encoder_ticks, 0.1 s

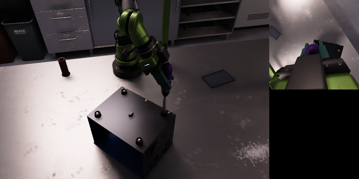R joints -3 25 -6 62 0 99 -100, 509 92 1100, 20 46 -87, 92 -40 0, 34. Camera 1039 -63 1587, -72 7 -69, 13 99 -4
2018,2335,1982,2751,2050,3171,907,34

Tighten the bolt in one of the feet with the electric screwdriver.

2006,2321,1969,2771,2061,3133,967,0
